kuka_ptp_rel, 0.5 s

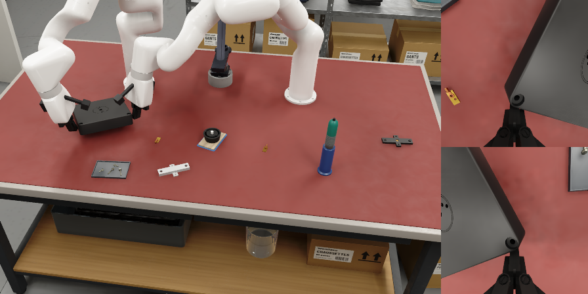R joints 26 17 -48 128 26 53 -132, 461 -453 832, -11 20 -97, 99 4 -10, 0. L joints 53 38 13 96 -16 35 42, 344 -253 824, 11 -19 -98, -54 -84 10, 0. Camera 1718 254 1869, -76 -11 -64, -15 99 0

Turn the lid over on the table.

R: PTP_REL {A1 1.12, A2 5.71, A3 2.69, A4 -12.53, A5 2.71, A6 7.38, A7 5.71}
L: PTP_REL {A1 -7.90, A2 -2.42, A3 1.56, A4 -0.63, A5 2.98, A6 2.95, A7 -9.04}
L: GRIP(0.4)
